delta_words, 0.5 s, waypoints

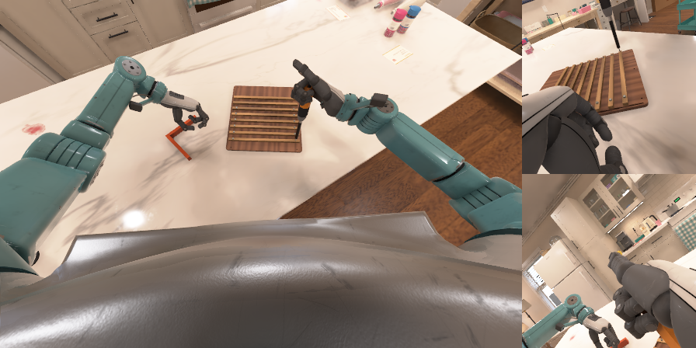R 59 320 321, -95 6 -32, -33 -14 93, 0, tips 55 100 78, 22 40 58, 5 35 59. L -221 504 372, 14 93 -35, -94 2 -33, 3, tips 18 -34 106, 19 -60 108, 6 -43 74. Base. Head -4 68. Camera 549, 0 93 38, 100 0 0

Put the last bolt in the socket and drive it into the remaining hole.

R up 5 tipaway 0t500500500i500503499m500504495 L right 0 close 1t500501500i500501500m500500500 B500500500
